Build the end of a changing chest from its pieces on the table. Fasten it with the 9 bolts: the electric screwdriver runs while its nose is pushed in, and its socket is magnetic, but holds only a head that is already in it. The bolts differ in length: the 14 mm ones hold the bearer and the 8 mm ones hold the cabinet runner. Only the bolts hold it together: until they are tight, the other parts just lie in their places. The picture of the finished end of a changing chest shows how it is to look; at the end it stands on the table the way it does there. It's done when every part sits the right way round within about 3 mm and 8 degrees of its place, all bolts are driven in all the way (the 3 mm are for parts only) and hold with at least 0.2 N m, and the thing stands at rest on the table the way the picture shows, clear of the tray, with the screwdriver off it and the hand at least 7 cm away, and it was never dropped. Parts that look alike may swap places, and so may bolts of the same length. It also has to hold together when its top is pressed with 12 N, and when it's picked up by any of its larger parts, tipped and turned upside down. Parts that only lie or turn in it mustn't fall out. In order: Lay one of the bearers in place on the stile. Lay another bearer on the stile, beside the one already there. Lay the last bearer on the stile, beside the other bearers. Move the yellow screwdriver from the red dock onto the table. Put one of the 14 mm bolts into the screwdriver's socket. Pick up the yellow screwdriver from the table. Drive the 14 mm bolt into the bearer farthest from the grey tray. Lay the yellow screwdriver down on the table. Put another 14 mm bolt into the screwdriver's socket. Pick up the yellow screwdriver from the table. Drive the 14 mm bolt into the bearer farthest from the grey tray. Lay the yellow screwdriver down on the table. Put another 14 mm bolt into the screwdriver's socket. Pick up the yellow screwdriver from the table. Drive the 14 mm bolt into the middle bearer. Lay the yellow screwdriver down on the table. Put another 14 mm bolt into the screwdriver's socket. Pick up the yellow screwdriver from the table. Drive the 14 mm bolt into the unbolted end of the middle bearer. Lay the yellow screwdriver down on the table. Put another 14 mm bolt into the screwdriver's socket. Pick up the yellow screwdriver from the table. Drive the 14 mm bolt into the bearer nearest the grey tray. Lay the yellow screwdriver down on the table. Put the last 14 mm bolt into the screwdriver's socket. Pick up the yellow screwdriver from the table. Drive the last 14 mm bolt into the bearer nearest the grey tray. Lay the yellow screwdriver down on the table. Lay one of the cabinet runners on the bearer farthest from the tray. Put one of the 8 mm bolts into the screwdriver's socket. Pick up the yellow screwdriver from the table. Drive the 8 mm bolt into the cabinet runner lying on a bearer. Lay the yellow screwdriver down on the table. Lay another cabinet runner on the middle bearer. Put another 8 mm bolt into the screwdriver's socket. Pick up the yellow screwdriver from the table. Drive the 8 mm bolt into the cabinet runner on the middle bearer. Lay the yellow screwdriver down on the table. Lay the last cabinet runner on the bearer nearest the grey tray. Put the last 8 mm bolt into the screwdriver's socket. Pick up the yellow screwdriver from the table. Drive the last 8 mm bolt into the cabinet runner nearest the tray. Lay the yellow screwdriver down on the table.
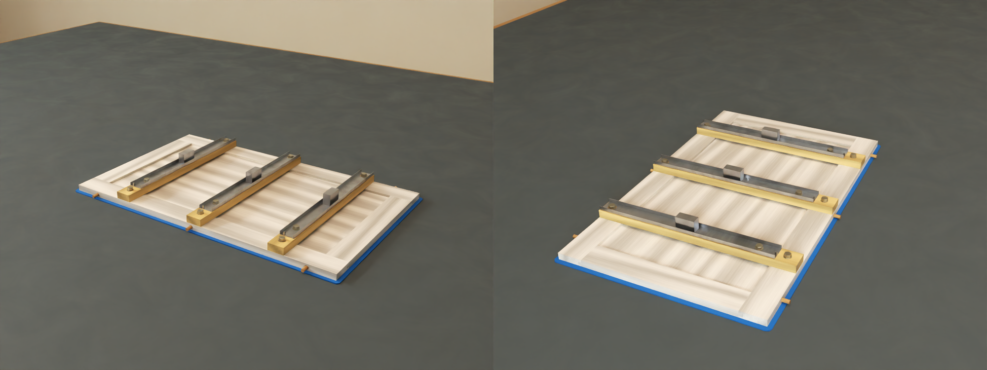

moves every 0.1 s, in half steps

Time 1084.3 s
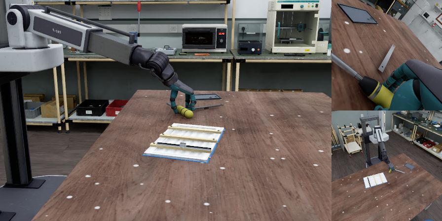C515 R515594607501600500591499541033t515521622i521569623m504569623r487567620l472574608e469538603

Rt501500500i500493500m500495500r500499499l500495500
Rt500503500i500497500m500499500r500497499l500494500
Rt501508498i500496499m500499499r500496499l500492500
Rt501512497i500496499m500499499r500498500
Ri500495499m500498499
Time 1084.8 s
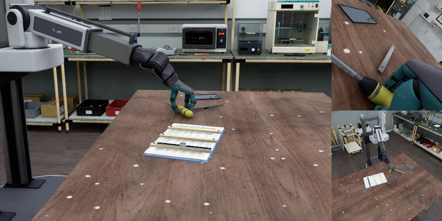C515 R515594607501600500591499542030t515522622i521567623m504567623r487566620l472564608e469538603

Rt501512498i500493499m500496499r501497499l501498500
Rr501496499
hold
Rr500497499l500499500
Rt501516496i500491498m500495499r500496499
Rt502528490i499484496m500492497r500495499
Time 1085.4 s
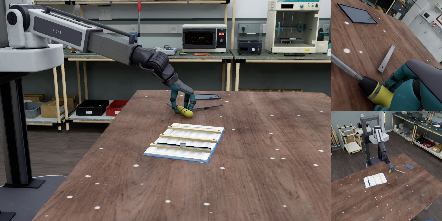C515 R515594607501600500591499542029t515522622i521566623m504567623r487566620l472562608e469538603

Rt504539482i499477493m501488495r501493498
Rt504540482l500498500
Ri499476493m501487495
hold
Rr500493498l501497500
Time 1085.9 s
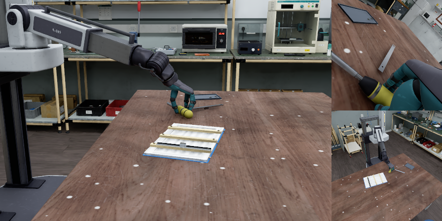C515 R515594607501600500591499542028t515523622i520566623m504566623r488566620l472562608e469538603

hold
Rr500494498
Rl500500499
Rm500488496
hold
hold
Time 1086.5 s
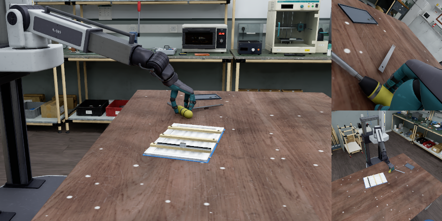C515 R515594607501600500591499542028t515523622i519565623m504566623r487565619l472561608e469538603

hold
hold
Rm501488495
hold
Rr501495499
hold
hold
Rr500494498
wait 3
Rr501495499
hold
hold
Rr501494498
hold
hold
Rr500495499l499500500
Rt503540481
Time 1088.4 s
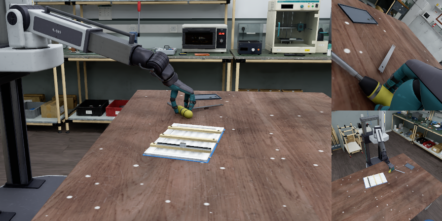C515 R515594607501600500591499542028t515523622i519565623m504565623r487565620l472561608e469538603

R500496500
R501490498r501494498l500499500
R503474499502500501500
R502458501l501499500
R500440500
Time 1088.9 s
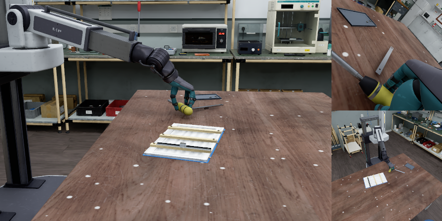C515 R515589607500600501591499542027t515523622i519566623m504565623r487565620l471561608e469534603

R500432500r500495499
R500440500r500496499
R500458500
R500474500r501495499
hold
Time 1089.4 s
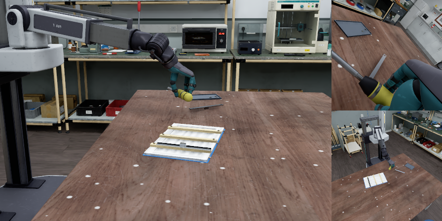C515 R515577608500600501591499542027t515523622i519566623m504565623r487565620l472561608e468523603

hold
Rr500494498
Rt502540481
hold
Rr501495499 B505500500
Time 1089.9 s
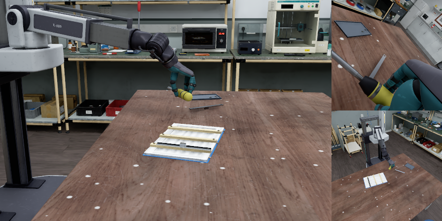C515 R515576608500600501591499542027t515523622i519566623m504565623r487565620l472561608e468523603

B514499500
B526497500
B537496500
Rr501494498 B547496500
B554495500
